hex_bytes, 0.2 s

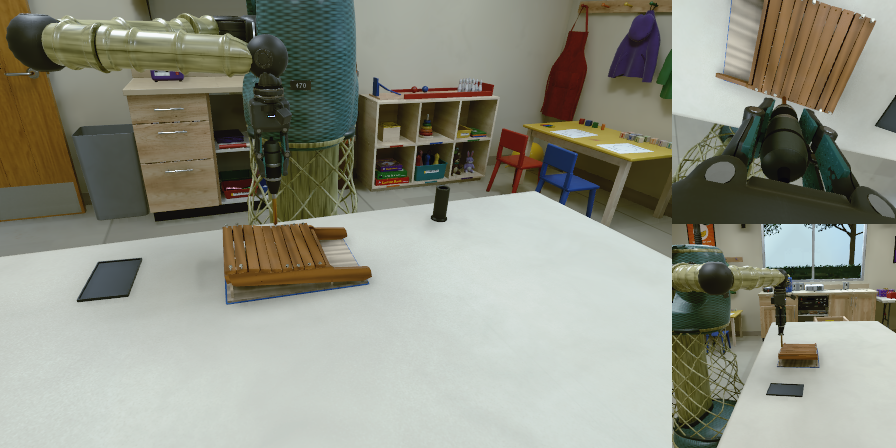R -140 300 895, 0 100 -1, -97 0 -26, 35. Base. Camera 517, 1 45 89, 100 -2 0

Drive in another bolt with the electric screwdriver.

81C802809800800800C61800800800
